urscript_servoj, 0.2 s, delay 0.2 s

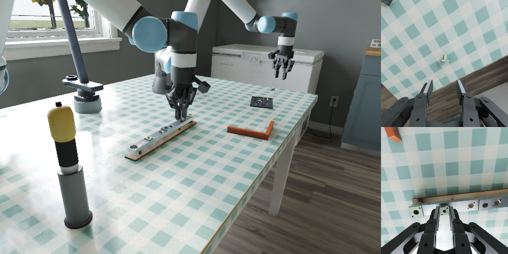R joints 42 24 105 128 90 46, 397 63 61, -2 -1 -100, -7 -100 1, 18. L joints -54 22 103 126 90 6, 511 810 86, 0 0 -100, -86 50 0, 46. Camera 843 -585 342, -49 78 -39, 84 54 3
servoj([0.7299, 0.4229, 1.8298, 2.2306, 1.5669, 0.8042]) # right
rq_move(200) # right
servoj([-0.9395, 0.3924, 1.8032, 2.1950, 1.5711, 0.1054]) # left
rq_move(119) # left

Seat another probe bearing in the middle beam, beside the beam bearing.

servoj([0.7305, 0.4320, 1.8336, 2.2439, 1.5667, 0.8048]) # right
rq_move(229) # right
